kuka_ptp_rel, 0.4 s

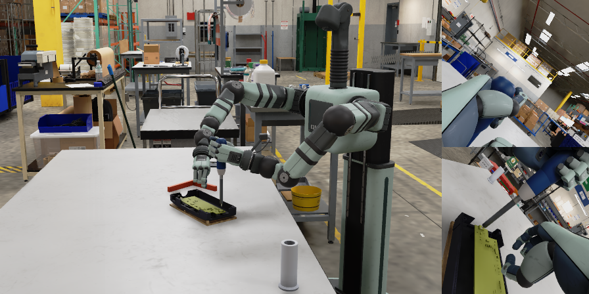R joints 104 11 48 70 -1 -13 -68, 629 59 85, 16 27 -95, 47 82 32, 4, tips 15 27 90, 15 51 91, 6 37 62, -8 34 56. L joints 102 32 30 94 -69 27 -4, 615 81 242, 31 -93 20, -91 -35 -21, 0, tips 31 -53 87, 17 -29 65, 5 -27 63, -7 -23 59. Torso joints 633. Base. Camera 1300 1561 589, -43 -88 -22, -90 44 -1

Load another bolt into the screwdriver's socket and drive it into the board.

R: GRIP(4.1)
L: PTP_REL {A1 -1.63, A2 -0.22, A3 0.14, A4 -1.47, A5 -0.70, A6 -0.36, A7 0.61}
